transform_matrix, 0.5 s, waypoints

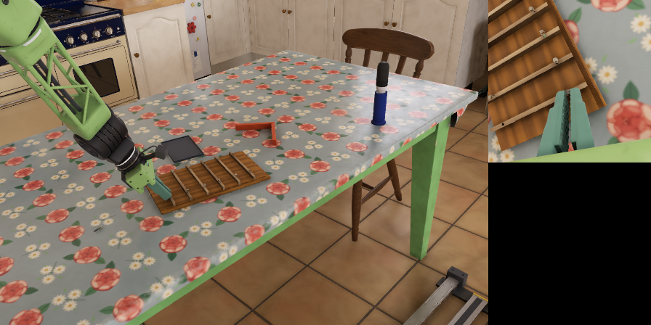R 974 98 21, 36 -35 -86, -77 -63 -7, 6. Base. Camera 250 -506 633, 77 40 -50, 43 -90 -7
matrix: 0.518 -0.775 0.363 0.974 -0.695 -0.628 -0.349 0.098 0.498 -0.072 -0.864 0.021; gripper: 0.006
base: 0.000 0.000 0.000

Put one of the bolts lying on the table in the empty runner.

matrix: 0.518 -0.774 0.363 0.974 -0.695 -0.629 -0.349 0.098 0.498 -0.072 -0.864 0.017; gripper: 0.000
